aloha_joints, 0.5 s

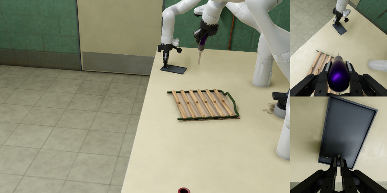R joints -30 59 -35 75 36 57 168, 626 -458 28, 0 0 -100, 0 100 0, 8. L joints -6 33 -71 88 25 48 -13, 437 -92 337, 13 -53 -84, -80 -56 23, 36. Camera 543 1535 884, 9 -87 -48, -99 -12 3
[-0.100, 0.583, -1.243, 1.543, 0.440, 0.845, -0.231, 0.42, -0.531, 1.029, -0.615, 1.316, 0.632, 0.988, 2.937, 0.09]

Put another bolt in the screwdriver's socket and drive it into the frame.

[-0.102, 0.583, -1.245, 1.542, 0.439, 0.845, -0.230, 0.00, -0.530, 1.032, -0.612, 1.323, 0.635, 0.978, 2.933, 0.03]
